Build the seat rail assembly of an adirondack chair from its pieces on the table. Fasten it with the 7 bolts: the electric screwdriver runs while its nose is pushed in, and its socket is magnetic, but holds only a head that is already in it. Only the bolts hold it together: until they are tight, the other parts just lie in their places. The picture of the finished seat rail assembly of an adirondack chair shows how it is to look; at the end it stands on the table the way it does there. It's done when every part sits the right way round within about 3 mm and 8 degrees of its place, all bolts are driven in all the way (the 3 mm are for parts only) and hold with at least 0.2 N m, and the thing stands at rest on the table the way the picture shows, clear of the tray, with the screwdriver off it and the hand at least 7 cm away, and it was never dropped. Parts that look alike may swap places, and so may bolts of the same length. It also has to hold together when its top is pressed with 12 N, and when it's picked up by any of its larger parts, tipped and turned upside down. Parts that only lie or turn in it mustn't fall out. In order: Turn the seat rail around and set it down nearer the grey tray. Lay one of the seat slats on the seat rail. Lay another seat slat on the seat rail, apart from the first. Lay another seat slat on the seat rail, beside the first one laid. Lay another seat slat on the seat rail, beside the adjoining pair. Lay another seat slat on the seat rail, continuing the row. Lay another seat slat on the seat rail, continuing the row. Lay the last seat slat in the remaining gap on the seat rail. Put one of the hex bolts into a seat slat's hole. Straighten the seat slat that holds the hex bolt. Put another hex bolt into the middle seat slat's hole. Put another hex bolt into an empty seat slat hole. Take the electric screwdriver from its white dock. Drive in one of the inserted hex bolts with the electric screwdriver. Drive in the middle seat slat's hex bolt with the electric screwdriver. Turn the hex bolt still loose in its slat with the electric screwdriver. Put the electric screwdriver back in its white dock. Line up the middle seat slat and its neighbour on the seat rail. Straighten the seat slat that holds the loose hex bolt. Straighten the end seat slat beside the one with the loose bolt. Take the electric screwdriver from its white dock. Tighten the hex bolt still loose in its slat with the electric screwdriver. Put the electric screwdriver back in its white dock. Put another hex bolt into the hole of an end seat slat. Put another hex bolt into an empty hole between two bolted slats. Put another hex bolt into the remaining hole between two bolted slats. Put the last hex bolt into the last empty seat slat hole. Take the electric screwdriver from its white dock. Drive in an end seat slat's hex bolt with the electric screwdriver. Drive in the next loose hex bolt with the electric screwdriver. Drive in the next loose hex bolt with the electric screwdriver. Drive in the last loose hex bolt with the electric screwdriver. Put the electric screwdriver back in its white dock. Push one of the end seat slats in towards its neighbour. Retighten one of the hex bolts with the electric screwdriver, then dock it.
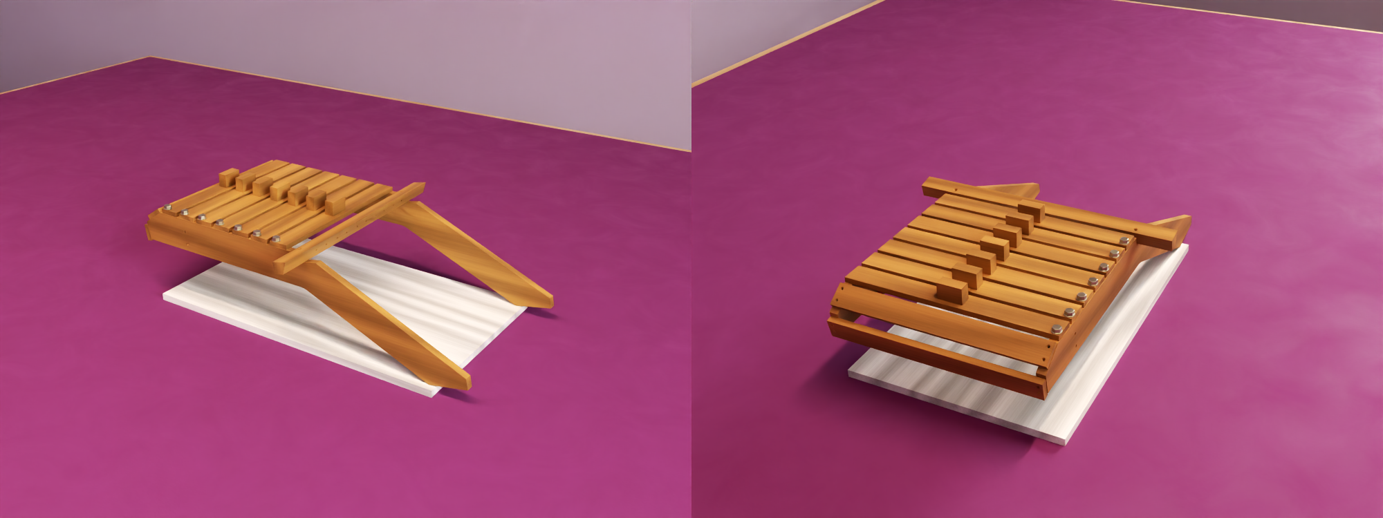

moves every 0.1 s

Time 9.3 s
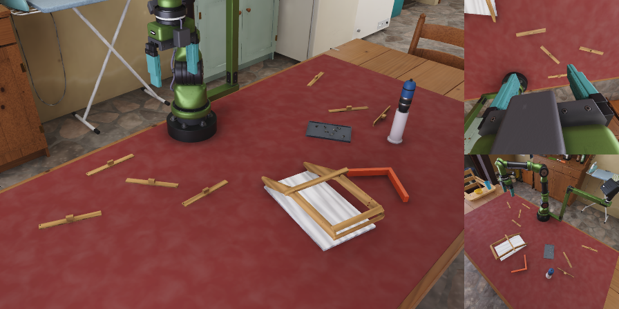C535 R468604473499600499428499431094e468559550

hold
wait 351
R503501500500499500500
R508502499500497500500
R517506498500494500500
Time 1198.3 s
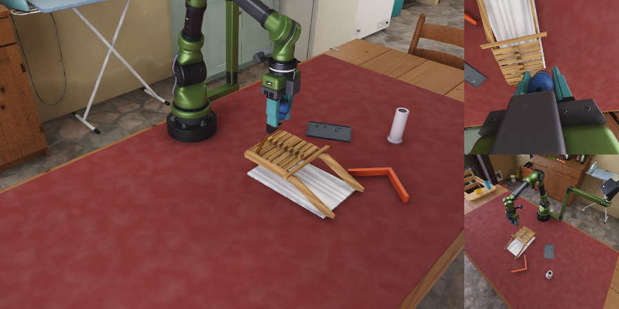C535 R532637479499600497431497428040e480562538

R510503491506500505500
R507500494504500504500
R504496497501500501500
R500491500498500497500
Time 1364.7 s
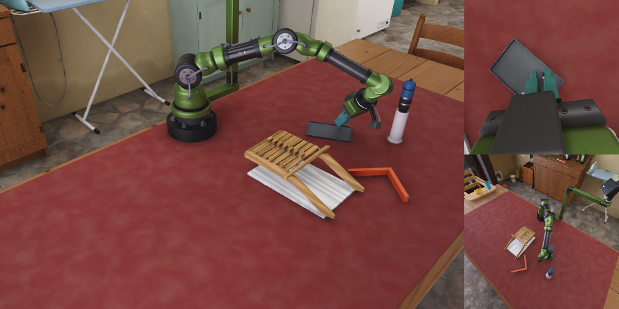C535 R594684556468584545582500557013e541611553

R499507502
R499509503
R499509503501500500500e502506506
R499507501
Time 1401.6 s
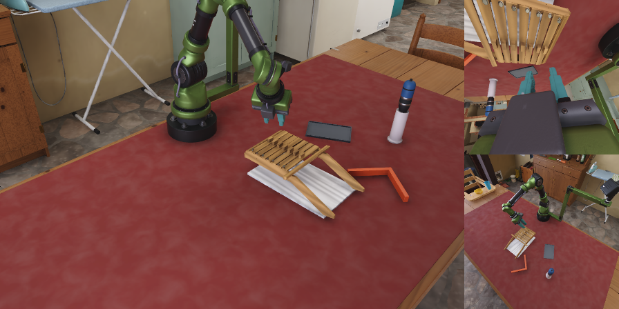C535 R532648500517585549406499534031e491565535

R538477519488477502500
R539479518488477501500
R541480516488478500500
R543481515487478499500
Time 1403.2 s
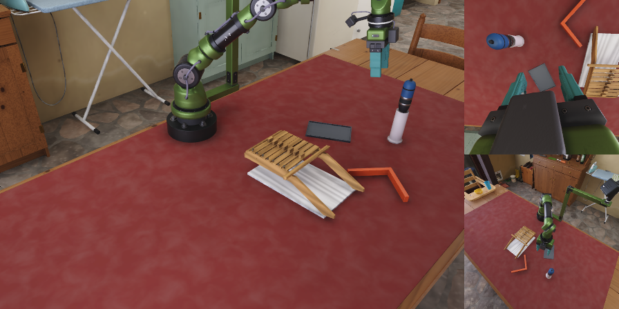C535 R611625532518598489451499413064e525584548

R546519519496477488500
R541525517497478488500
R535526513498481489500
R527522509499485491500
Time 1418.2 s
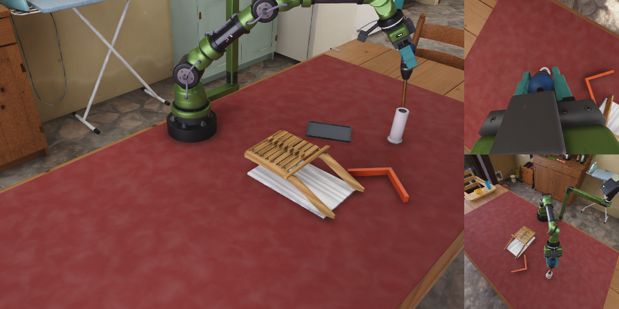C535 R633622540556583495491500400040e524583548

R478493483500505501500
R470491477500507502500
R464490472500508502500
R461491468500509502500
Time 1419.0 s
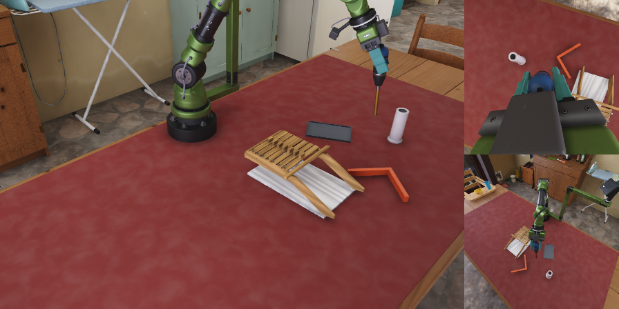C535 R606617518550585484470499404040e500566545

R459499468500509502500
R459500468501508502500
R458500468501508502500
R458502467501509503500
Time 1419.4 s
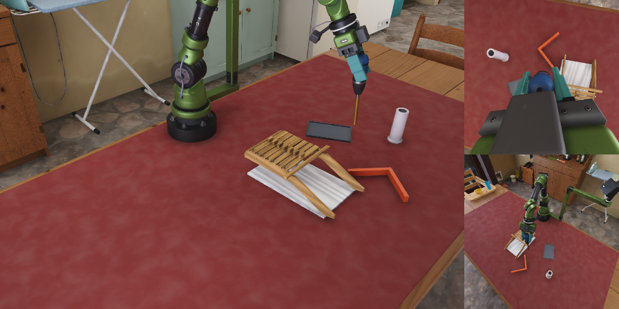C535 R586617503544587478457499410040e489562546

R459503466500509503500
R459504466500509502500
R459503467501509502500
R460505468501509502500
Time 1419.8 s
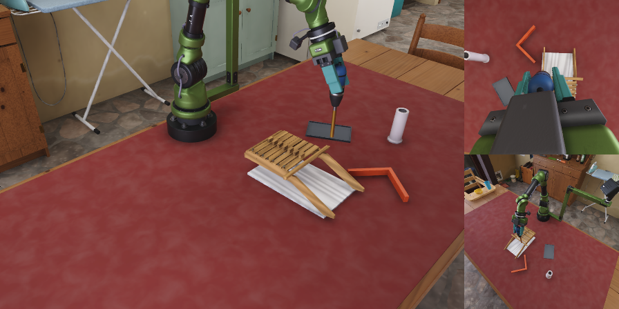C535 R568619488538588473446498416040e482560547

R461508468501508502500
R461510469501508502500
R461510471500508502500
R464510475500508502500
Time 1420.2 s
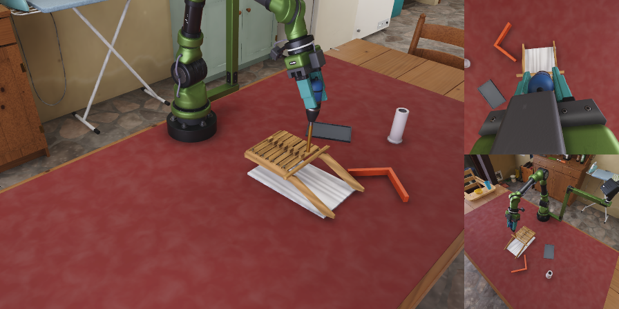C535 R554622477533590470437498422040e479560547

R469511480501507502500
R477511487501504501500
R484511494500502500500
R491508500
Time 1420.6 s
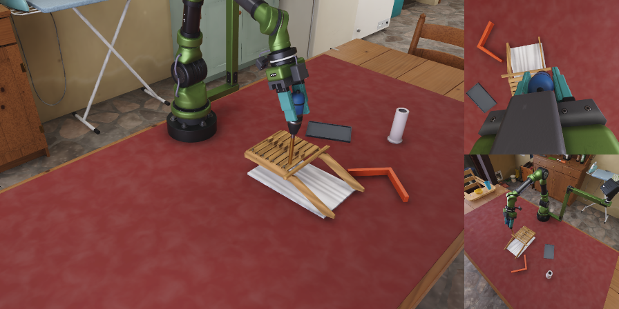C535 R541628469529590469431497428040e477560546

R496504501500501501500
R499501501
R500500501500500500500
hold
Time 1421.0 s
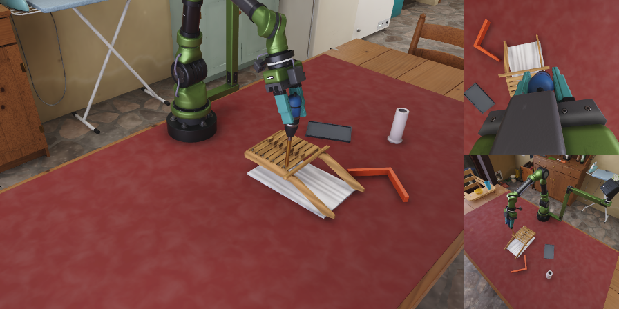C535 R540629470528591468430496428040e477560547

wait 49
R500499501
R499500502
R497501503
R496501505
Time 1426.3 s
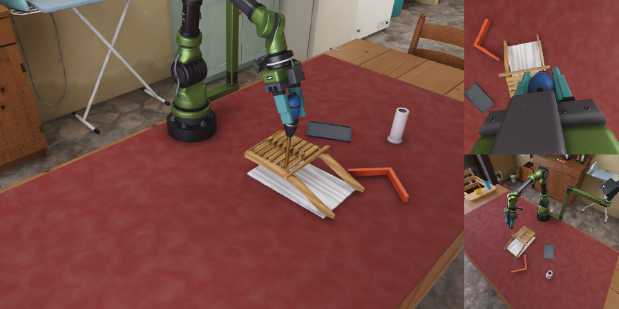C535 R540630470528590468431497428040e476559547

R496501505
R498501504
R499502502501500500500
hold
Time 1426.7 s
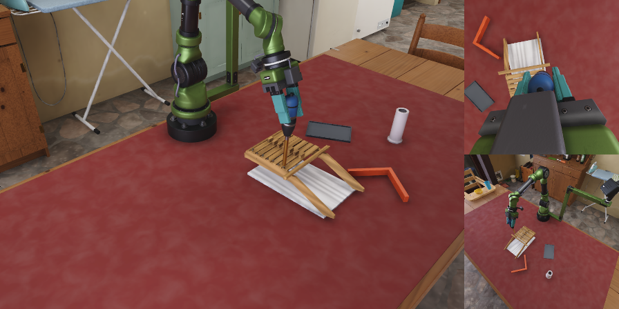C535 R539631472529591469431497428040e475559548

hold
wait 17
R500500500
R500501501
R501501501
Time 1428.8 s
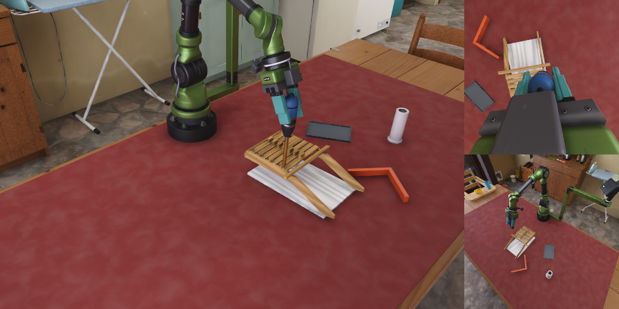C535 R539631472529591469430497428040e475559548

R501501500
R501502500
R500502500
hold
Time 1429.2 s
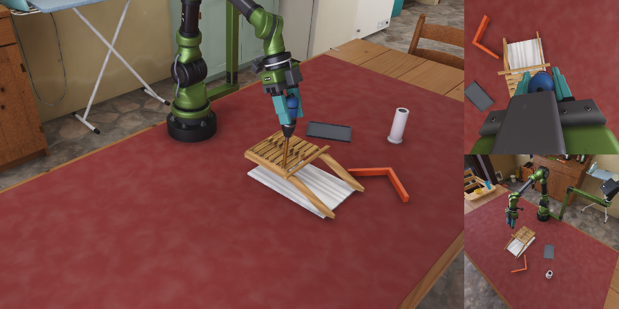C535 R539631472528591469431497428040e475559548

R500501501
hold
hold
hold
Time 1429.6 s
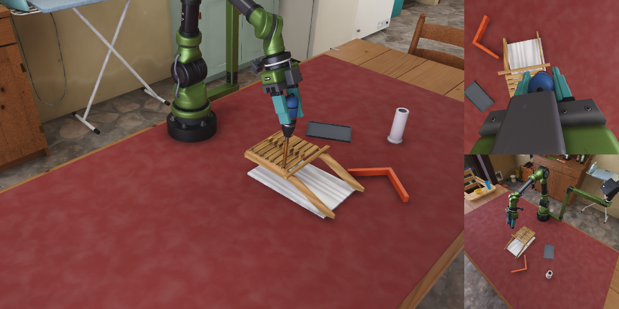C535 R539631472528591468431497428040e475559548

hold
hold
hold
hold
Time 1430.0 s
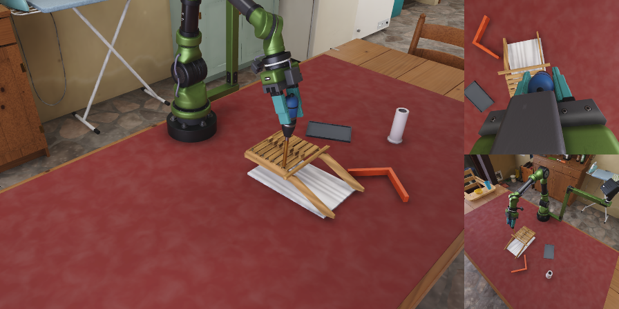C535 R539631472528591468431497428040e475559548

hold
hold
hold
hold
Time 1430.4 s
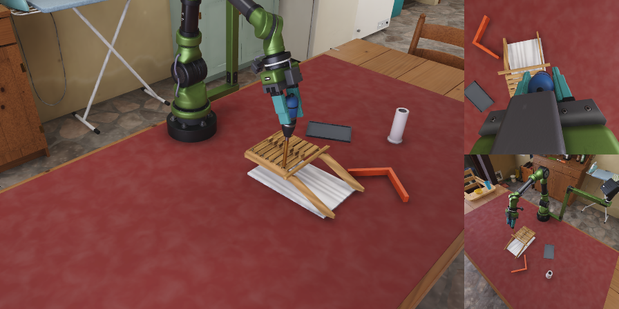C535 R539631472528591468431497428040e475559548

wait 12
R500501500
hold
hold
hold
hold
hold
hold
hold
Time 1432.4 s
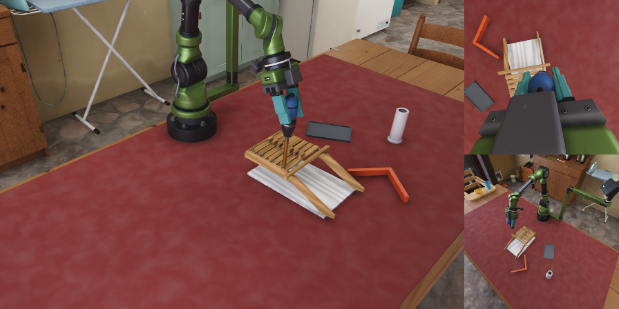C535 R539631472528591469431497428040e475559548

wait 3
R500499500
R500498500
R501495499
R502493498
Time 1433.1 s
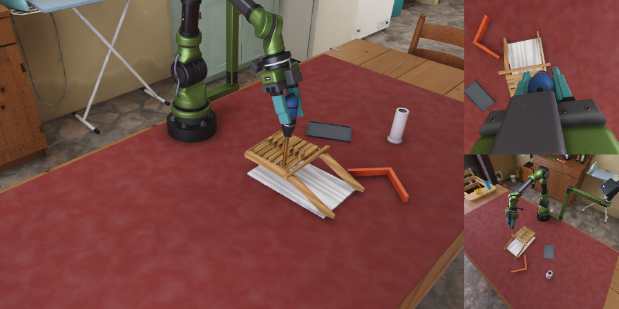C535 R539631472528591469430497428040e475559548

R503494497
R503496496
hold
hold
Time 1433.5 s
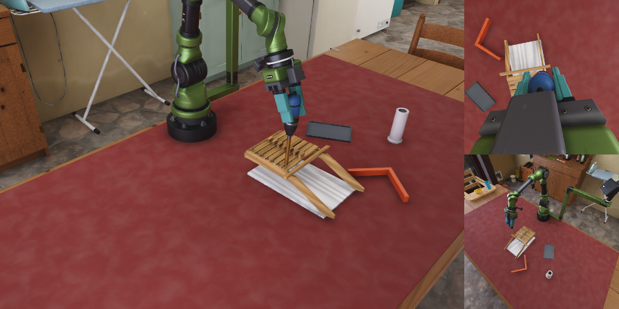C535 R540629471528591469431497428040e476559547

hold
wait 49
R500500501499500499500
R499500503498500499500
R498500506497500499500
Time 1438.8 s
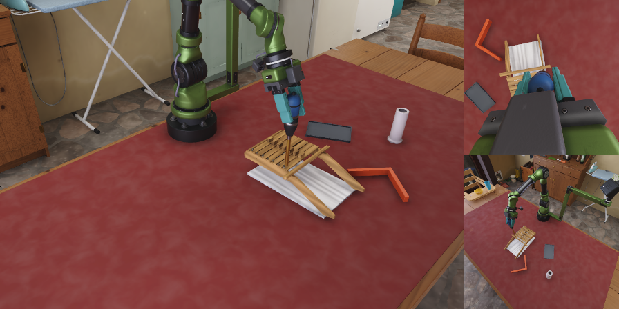C535 R540629471529590468430497428040e475559548

R497500508497500499500
R496501509496499498500
R495500509496500498500
R495500508496500498500
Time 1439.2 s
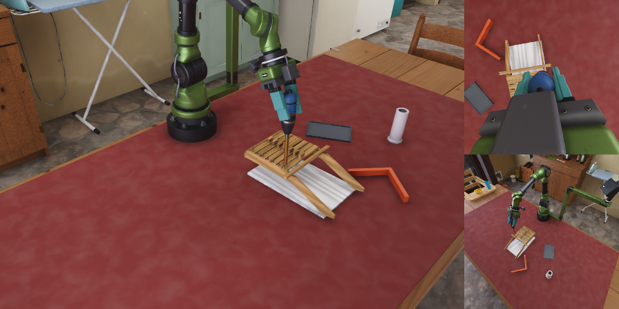C535 R538630475532587463431495428040e471559552

R496501506497500499500
hold
hold
hold
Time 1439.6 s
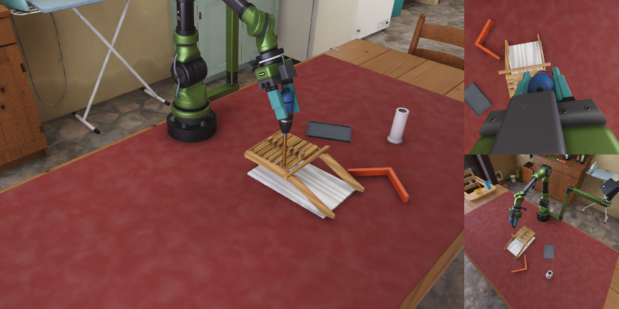C535 R537630476532586461431493428040e469559554

hold
hold
hold
hold
hold
hold
hold
hold
hold
hold
hold
hold
hold
hold
hold
hold
hold
R500499499
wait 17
R499500500
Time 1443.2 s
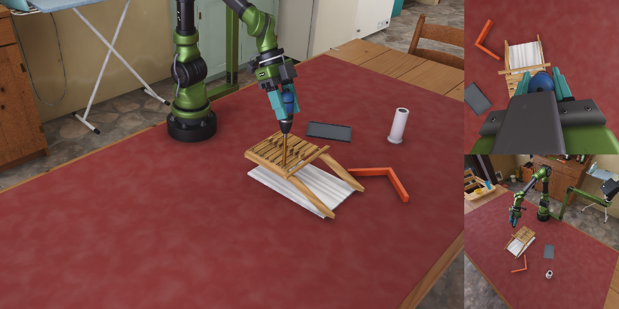C535 R537630476532586461431493428040e469559554

R499501500
hold
R500500499
R501500499
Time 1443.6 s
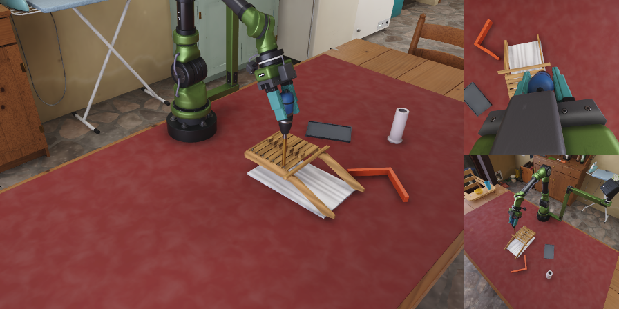C535 R537631476532586461431493428040e469559554

R501501500
R500501500
hold
hold
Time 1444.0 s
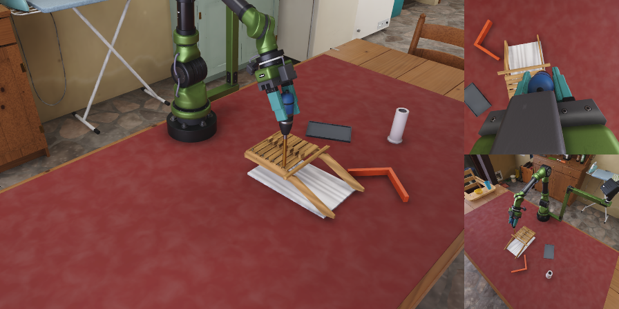C535 R537631476533586460431493428040e469559554

R500501499
R501501498502500501500
R502501496503500501500
R503501496504500501500
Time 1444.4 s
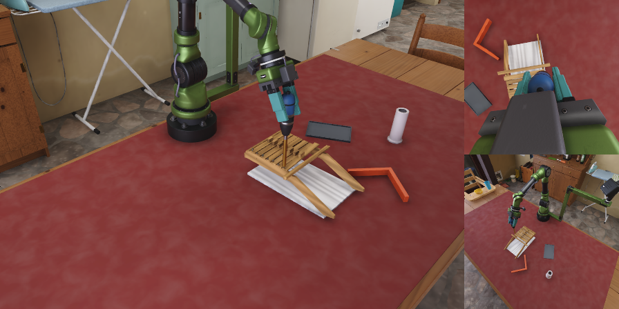C535 R538631474531587463431494428040e471559552

R503501495504500501500
R503501495504500501500
R502501495504500501500
R502502496504500501500
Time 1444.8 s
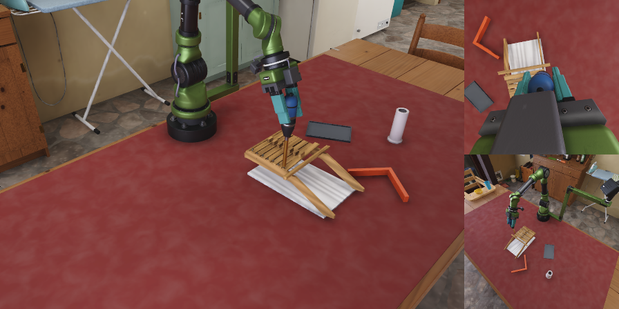C535 R539631472529590468431497428040e474559549

R501501497
hold
hold
R500501501
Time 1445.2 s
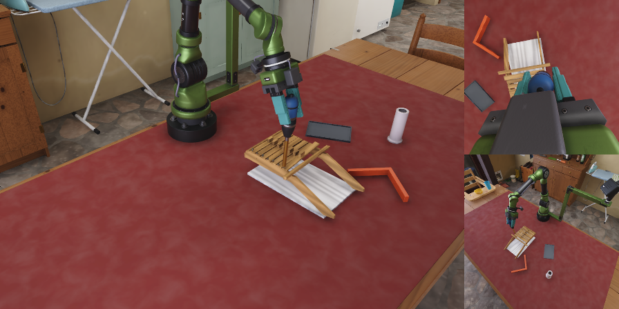C535 R539631472529591469431497428040e475559548

hold
hold
hold
hold
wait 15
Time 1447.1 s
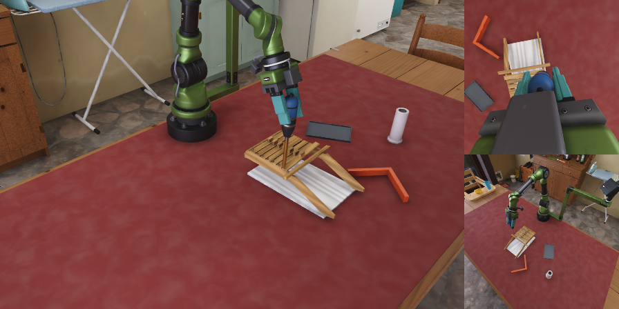C535 R539631472529590469431497428040e475559548

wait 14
R500501500
R499500498502500499500
R498500495504500498500
R501500493506500501500
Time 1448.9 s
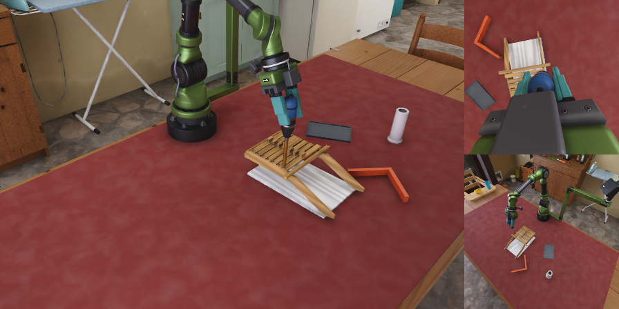C535 R538631471530591472431500428040e476559547

R505499493505500504500
R508499498501500506500
R509499503496500506500
R507499508493500504500
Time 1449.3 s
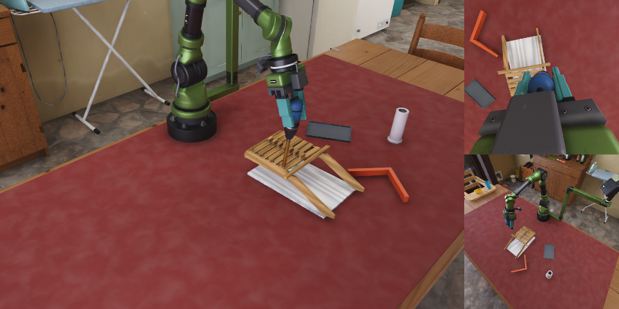C535 R540632470524594475431498428040e480560544

R503498510492500501500
R498498510492500498500
R494498509493499496500
R491499506496499494500
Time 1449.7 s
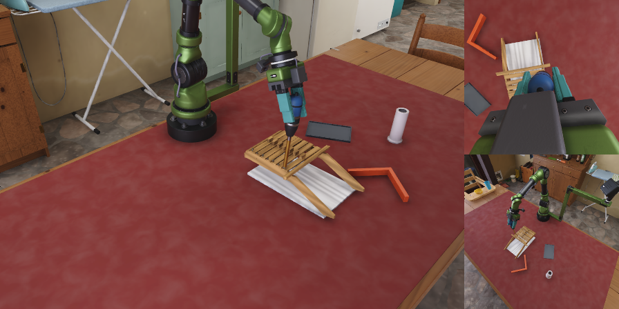C535 R541631474525590463431489428040e475559549

R490499502499500492500
R489499497502500492500
R490499494505500493500
R494499491507500496500
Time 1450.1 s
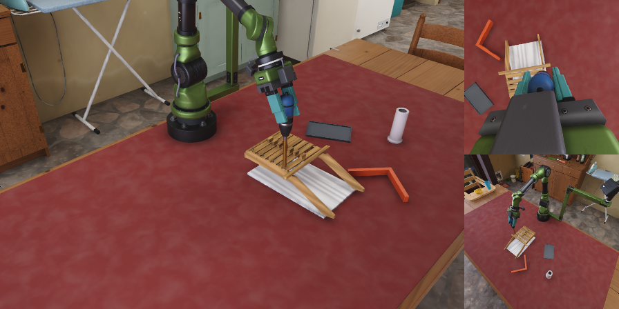C535 R536631473535587465431499428040e471559552

R499499490507500499500
R505500494504500503500
R510500500499500507500
R509500504497500506500
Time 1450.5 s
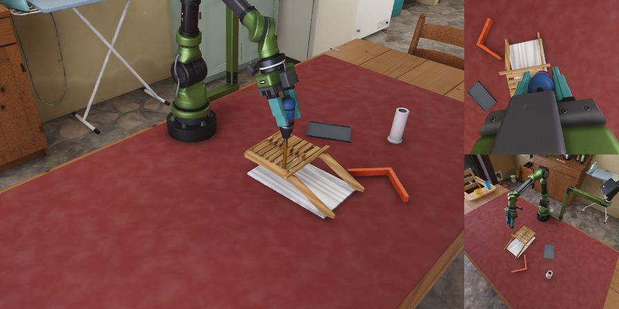C535 R538631471531590470430500428040e475559548

hold
R500500501500500501500
hold
hold
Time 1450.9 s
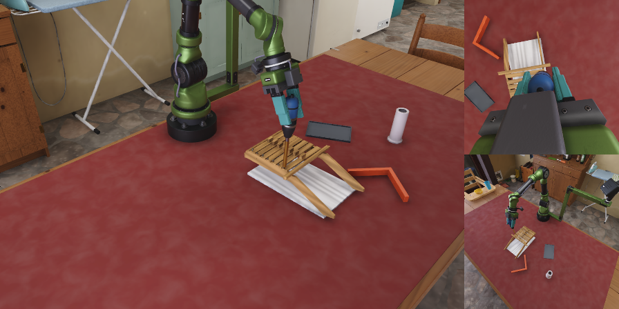C535 R539632472529591469431497428040e476559548

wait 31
R500499500
R500498501
hold
hold
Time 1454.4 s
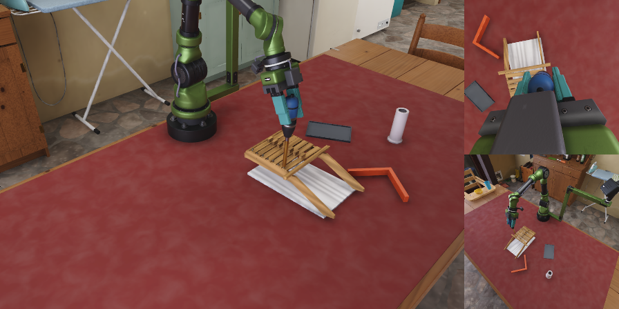C535 R539631472528591469431497428040e475559548

R499498500
hold
hold
hold
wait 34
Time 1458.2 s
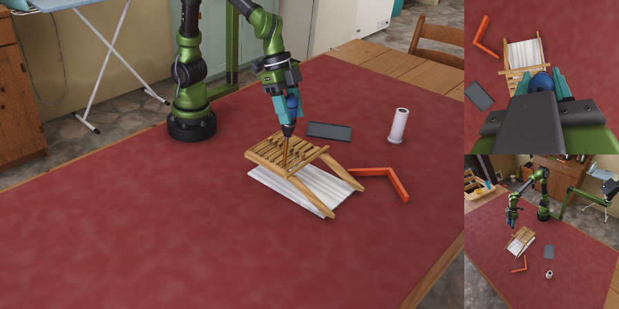C535 R539631472528591469431497428040e475559548

R501500499
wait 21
R499500500
hold
R500500500
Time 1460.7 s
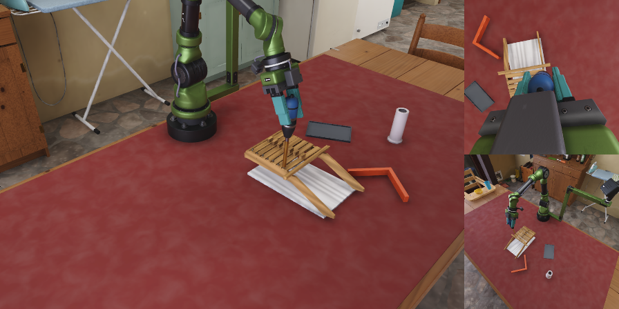C535 R539632472529591469431497428040e475559548

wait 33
R500499500
R499498500
hold
R499497500500500499500
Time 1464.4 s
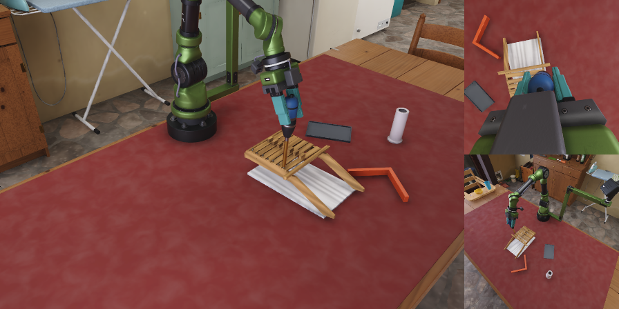C535 R539631472529591469431497428040e475559548

hold
hold
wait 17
R500500501
hold
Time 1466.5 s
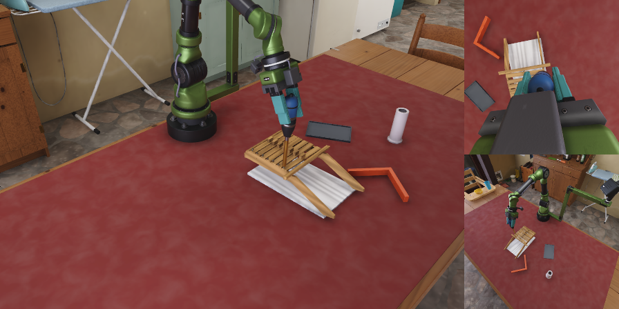C535 R538631472529590469430498428040e475559548

hold
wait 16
R501500500
R501501500
R500501500
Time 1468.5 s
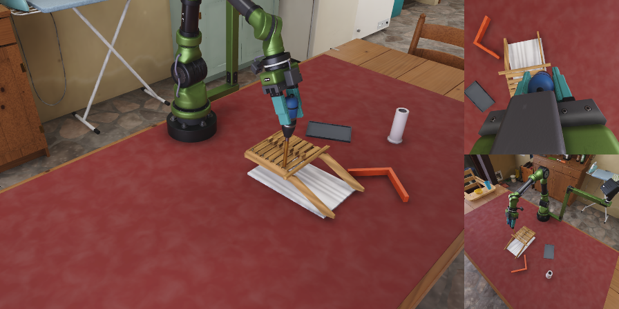C535 R539631472529590469431498428040e475559548

hold
hold
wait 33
R501498500
hold
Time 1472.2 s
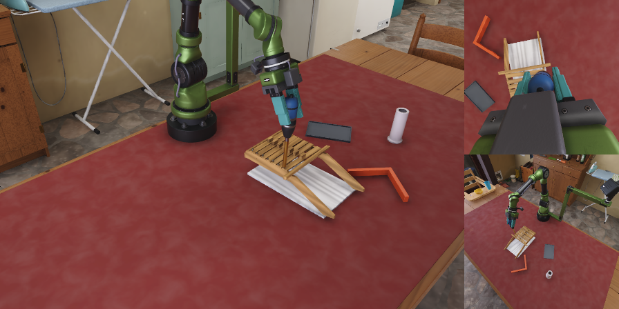C535 R539632472529591469430498428040e475559548

R500497500
R499498500
R499498500
hold
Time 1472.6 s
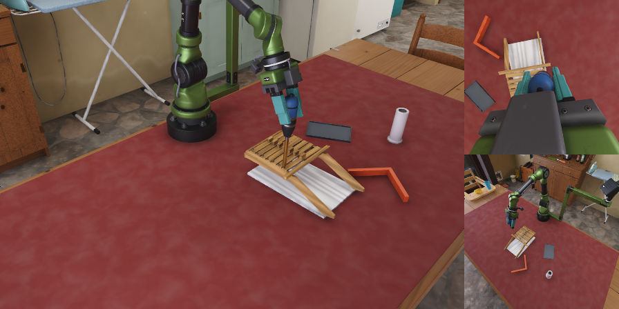C535 R539631472529590469431498428040e475559548

hold
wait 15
R500501500
R500502501
hold
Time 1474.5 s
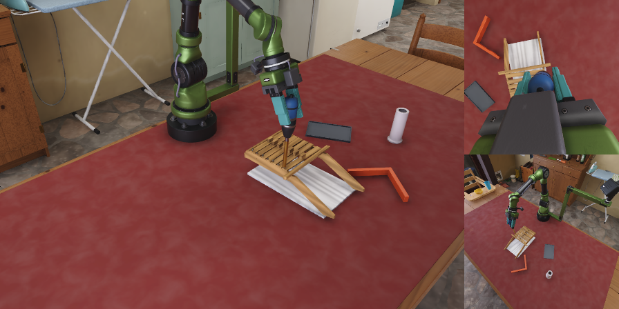C535 R539632472529590469430498428040e475559548

hold
hold
R500500500
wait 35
R500501500
R500502500
R500504500
